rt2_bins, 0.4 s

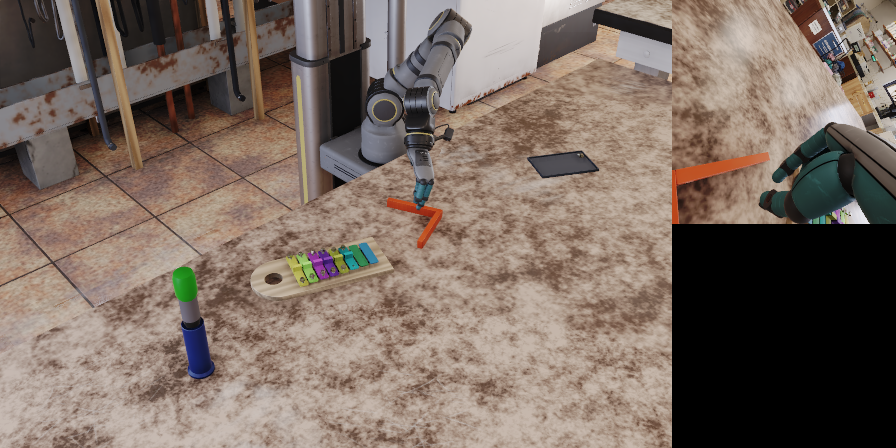R 438 -266 73, -8 -19 -98, 83 -56 4, 5, tips 13 27 105, 13 51 105, 5 37 62. Base. Camera 1352 -1253 967, -63 52 -58, 65 76 -3

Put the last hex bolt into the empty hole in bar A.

0 142 200 128 145 118 167 240 128 128 128 128 128 128 128 128 128 128 128 128
